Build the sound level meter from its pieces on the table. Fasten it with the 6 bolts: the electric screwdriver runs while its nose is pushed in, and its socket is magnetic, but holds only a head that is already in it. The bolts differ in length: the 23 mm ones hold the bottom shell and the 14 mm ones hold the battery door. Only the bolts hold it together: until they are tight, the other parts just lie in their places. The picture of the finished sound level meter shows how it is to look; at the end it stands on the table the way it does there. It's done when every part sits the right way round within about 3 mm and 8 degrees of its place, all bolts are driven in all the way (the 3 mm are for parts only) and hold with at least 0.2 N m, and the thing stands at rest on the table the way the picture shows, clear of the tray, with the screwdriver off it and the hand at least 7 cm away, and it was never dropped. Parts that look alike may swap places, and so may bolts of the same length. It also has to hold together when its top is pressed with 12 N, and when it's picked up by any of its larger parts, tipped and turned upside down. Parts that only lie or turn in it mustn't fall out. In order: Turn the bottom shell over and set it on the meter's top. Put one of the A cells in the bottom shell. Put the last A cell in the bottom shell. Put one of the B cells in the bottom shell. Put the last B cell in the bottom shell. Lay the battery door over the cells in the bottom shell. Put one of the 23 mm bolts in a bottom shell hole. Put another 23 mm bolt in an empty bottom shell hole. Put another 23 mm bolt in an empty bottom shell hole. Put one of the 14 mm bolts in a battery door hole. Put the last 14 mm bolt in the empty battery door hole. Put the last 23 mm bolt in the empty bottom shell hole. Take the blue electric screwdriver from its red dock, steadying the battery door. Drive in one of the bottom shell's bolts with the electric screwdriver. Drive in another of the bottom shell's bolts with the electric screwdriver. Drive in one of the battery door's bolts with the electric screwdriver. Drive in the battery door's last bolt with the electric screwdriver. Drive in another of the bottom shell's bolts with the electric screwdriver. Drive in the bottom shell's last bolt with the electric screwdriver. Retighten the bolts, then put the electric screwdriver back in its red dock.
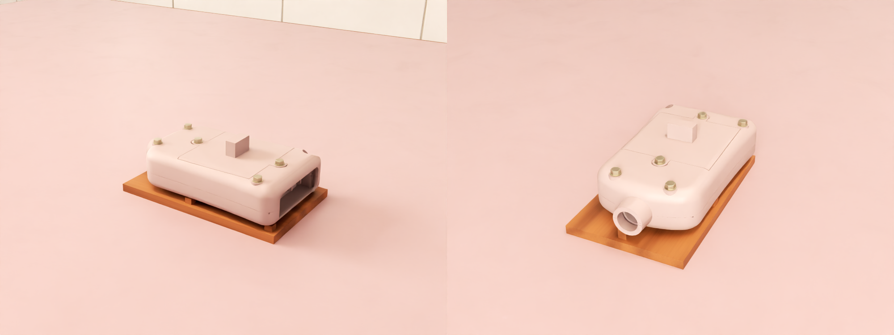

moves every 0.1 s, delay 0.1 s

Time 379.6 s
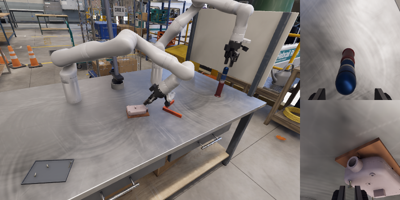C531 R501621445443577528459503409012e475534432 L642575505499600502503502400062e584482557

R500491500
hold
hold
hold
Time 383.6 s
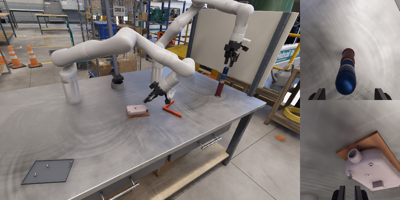C531 R501619445443577528459503409012e475533432 L642575505499600502503502400062e584482557

hold
hold
hold
hold
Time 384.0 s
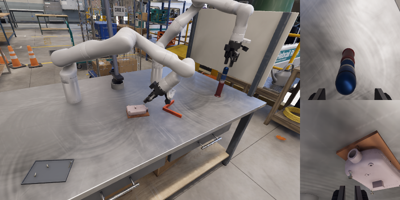C531 R501619445443577528459503409012e475533432 L642575505499600502503502400062e584482557

hold
hold
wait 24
R500498499500501500500
R499496497500502500500
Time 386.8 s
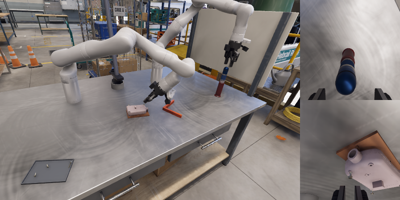C531 R501618445443577528459503409012e475533432 L642575505499600502503502400062e584482557

R496494494499505499500
R493494491499509498500
R491494488498512496500
R488495485498515496500
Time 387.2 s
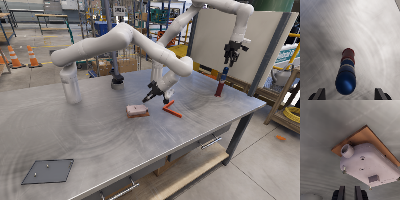C531 R498616442449579533448502414012e469525427 L642575505499600502503502400062e585482557

R487495484498517496500
R485496482497518496500
R485495482496519495500
R484496481496519495500
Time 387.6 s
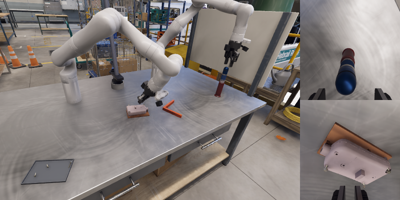C531 R493615437461583540431502428012e460515421 L642575505499600502503502400062e585482557

R484497479496518496500
R485498481496518497500
R485499481496518497500
R484499480495518497500
